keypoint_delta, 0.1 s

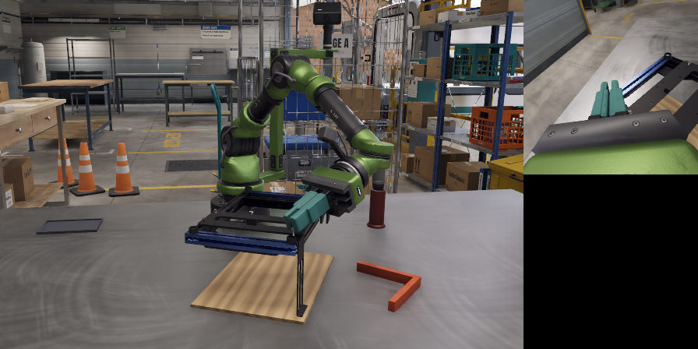R 55 254 776, -70 39 -59, -65 0 76, 6. Camera 431, 0 22 97, 100 0 0

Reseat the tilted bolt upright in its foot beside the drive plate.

R508495491496500504504500496
